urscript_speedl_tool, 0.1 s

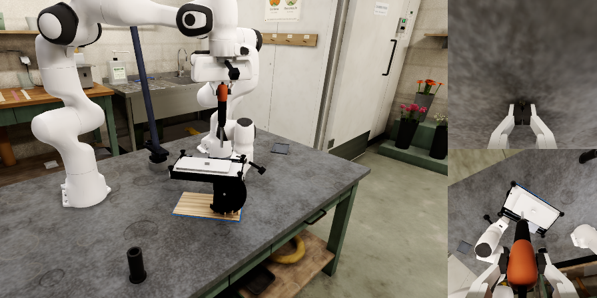R -1 180 872, 1 100 -2, -93 0 -36, 34. L 95 631 1081, 0 100 0, -42 0 -91, 2. Camera 649, 1 41 91, 100 -2 0

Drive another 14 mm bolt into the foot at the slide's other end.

speedl(in_tool([0.000, 0.000, 0.000, 0.00, 0.00, 0.00]), a=5) # right
rq_move(255) # right
speedl(in_tool([0.001, -0.003, -0.073, 0.09, -0.03, -0.18]), a=5) # left
rq_move(255) # left
